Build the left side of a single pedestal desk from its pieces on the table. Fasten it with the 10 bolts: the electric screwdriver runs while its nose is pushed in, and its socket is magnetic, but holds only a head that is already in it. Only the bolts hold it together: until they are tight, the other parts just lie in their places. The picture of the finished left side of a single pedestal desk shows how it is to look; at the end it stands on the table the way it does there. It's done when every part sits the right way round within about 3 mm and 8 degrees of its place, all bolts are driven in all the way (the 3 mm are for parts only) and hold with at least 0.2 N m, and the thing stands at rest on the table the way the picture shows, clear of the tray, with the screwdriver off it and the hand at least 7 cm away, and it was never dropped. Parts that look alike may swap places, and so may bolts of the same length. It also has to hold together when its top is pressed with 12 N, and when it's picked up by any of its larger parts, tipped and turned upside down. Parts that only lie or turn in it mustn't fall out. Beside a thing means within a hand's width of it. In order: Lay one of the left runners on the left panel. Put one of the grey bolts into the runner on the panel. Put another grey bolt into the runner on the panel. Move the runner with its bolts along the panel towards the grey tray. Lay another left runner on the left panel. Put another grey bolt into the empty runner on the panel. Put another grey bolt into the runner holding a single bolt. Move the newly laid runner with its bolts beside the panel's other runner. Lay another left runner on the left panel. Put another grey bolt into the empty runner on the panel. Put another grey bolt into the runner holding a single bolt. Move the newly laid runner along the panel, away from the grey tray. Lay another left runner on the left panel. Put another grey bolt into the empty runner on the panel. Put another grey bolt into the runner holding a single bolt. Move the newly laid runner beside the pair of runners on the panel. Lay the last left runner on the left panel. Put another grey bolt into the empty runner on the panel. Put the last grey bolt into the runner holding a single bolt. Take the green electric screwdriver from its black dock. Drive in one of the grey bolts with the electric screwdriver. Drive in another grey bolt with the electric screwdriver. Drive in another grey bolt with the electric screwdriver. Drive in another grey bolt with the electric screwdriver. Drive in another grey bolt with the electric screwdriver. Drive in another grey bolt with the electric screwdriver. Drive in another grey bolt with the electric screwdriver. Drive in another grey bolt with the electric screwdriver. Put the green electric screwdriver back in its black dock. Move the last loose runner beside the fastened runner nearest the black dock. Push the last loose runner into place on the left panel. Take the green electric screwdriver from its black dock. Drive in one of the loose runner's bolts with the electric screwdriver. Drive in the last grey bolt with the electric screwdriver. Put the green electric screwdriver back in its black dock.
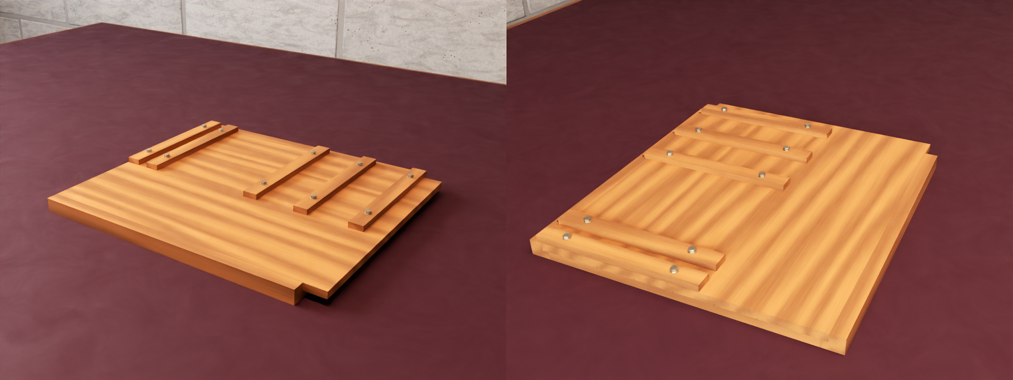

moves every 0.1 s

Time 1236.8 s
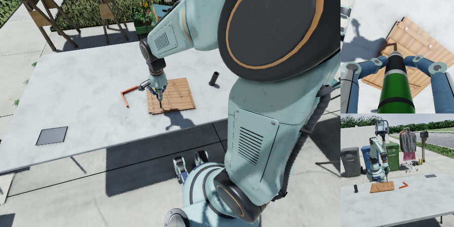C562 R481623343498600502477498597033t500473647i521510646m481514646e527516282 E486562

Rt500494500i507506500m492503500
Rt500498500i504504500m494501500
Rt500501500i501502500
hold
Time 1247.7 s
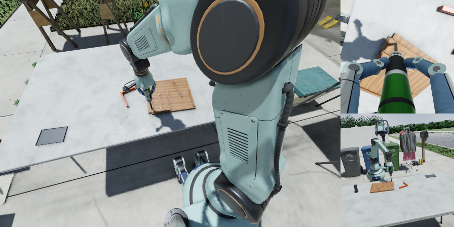C562 R467623341500600500477500597028t500477646i518511646m482511646e520520284 E486562

hold
R500513500
R500514500
hold
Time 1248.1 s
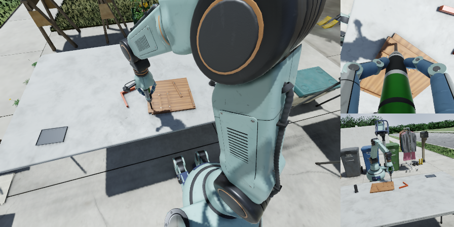C562 R467623341499600500477500597028t500477646i518510646m482511646e519520285 E486562

R500515499
R500516499
R500516500
R500517500
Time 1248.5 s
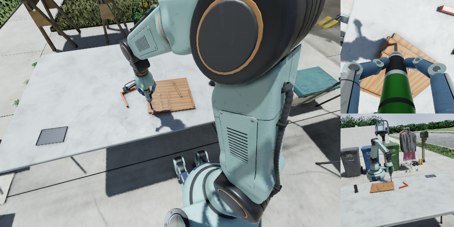C562 R467623341499600500477500597028t500476646i518510646m482511646e519520285 E486562

hold
hold
hold
hold
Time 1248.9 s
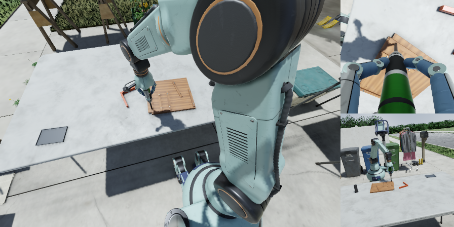C562 R467623341499600500477500597028t500477646i518510646m482511646e519520285 E486562

hold
hold
hold
hold
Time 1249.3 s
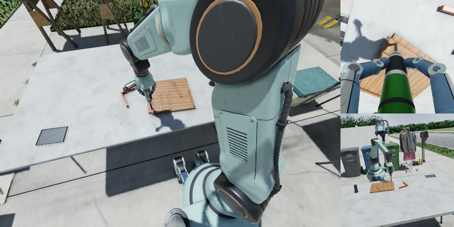C562 R467623341499600500477500597028t500477646i518510646m482511646e519520285 E486562

hold
hold
hold
hold
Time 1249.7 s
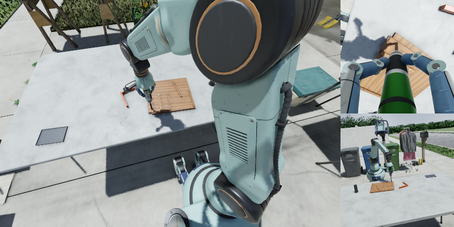C562 R467623341500600500476500597028t500477646i522504645m489516645e519520285 E486562

hold
hold
Ri464486475
hold
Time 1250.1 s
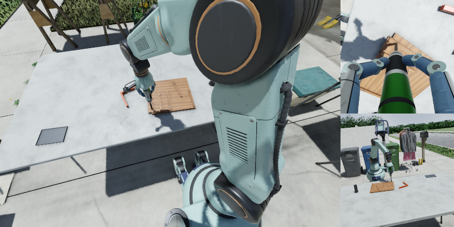C562 R467623341500600500477500597028t500476646i521505646m486515645e519520285 E486562

hold
hold
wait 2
R500517500t500515493i480492490m515487490
R500516500t500499500i499500500m501500500
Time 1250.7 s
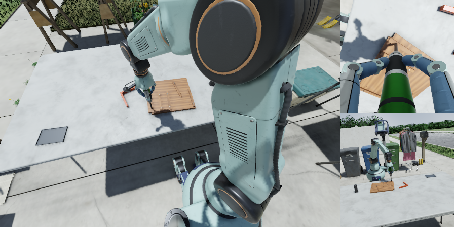C562 R467623341500600500477500597029t500476646i521506646m486515645e519520285 E486562

Rt500498500i502501500m499501500
Rt500497500i503502500m497502500
Rt500494500i507506500m492503500
Rt500493500i506508500m489502500
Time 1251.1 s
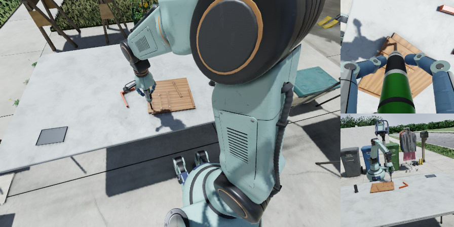C562 R467623341499600500477499597040t500470646i526510646m480518646e519520285 E486562

Rt500496500i503507501m492500501
Rt500500501m495498501
Rt500501500
Rt500501500
hold
R500516498498500498500
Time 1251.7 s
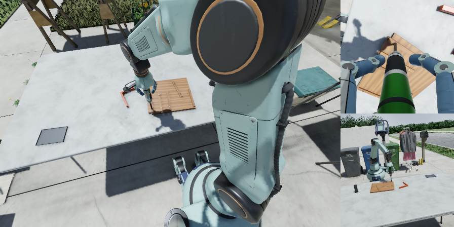C562 R467623341499600500477499597047t500468647i528515647m473516647e519520285 E486562

hold
hold
R501516499t500505500i495498500m504497500
hold
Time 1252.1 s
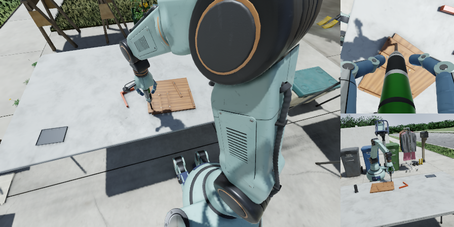C562 R467623341500600500477500597045t500470647i527515647m474515647e519520285 E486562

Rt500505500i495498500m504497500
Rt500505500i495497500m505498500
Rt500505500i495497500m505498500
Rt500500499i495497500m505498500
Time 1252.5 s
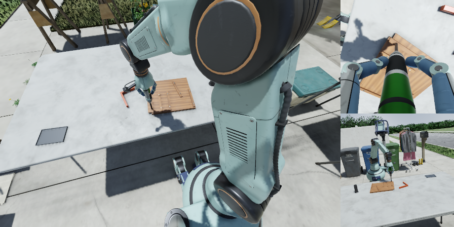C562 R467623341500600500477500597033t500475647i521512647m479512647e519520285 E486562

Rt500499500i499500500m504497500
Rt500508497i491495496m508495496
Rt500520492i478487487m521488488
Rt500529485i467481476m532482477
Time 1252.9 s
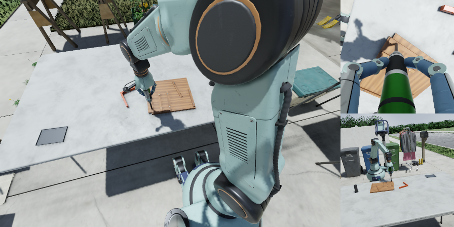C562 R467623341500600500477500597029t500476646i519511647m481511646e519520285 E486562

Rt500531483i465480473m534480474
hold
hold
hold
